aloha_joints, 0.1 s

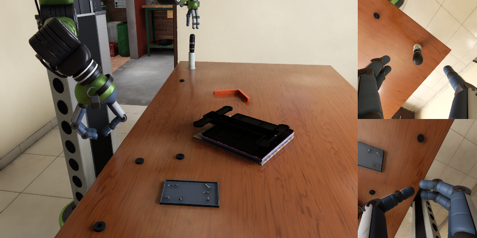R joints 41 -8 104 37 -94 93, 371 -390 173, -2 -5 -100, -65 -76 5, 9, tips 0 -14 130, 12 13 131, -12 13 131. L joints 95 25 77 -29 -75 -136, -24 787 264, -2 -5 -100, -76 64 -1, 110, tips 0 64 146, 12 -63 147, -12 -63 147. Torso joints 798. Base. Camera 863 -829 511, -47 77 -42, 86 52 -2
[1.658, 0.432, 1.348, -0.509, -1.314, -2.365, 0.87, 0.000, 0.064, 0.146, 0.012, -0.063, 0.147, -0.012, -0.063, 0.147, 0.710, -0.139, 1.807, 0.654, -1.641, 1.616, 0.07, 0.000, -0.014, 0.130, 0.012, 0.013, 0.131, -0.012, 0.013, 0.131, 0.798, 0.000, 0.000, 0.000]

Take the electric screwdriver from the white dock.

[1.657, 0.430, 1.345, -0.510, -1.310, -2.362, 0.80, 0.000, 0.056, 0.147, 0.012, -0.057, 0.148, -0.012, -0.057, 0.148, 0.710, -0.139, 1.807, 0.654, -1.641, 1.616, 0.08, 0.000, -0.013, 0.130, 0.012, 0.012, 0.131, -0.012, 0.012, 0.131, 0.798, 0.000, 0.000, 0.000]
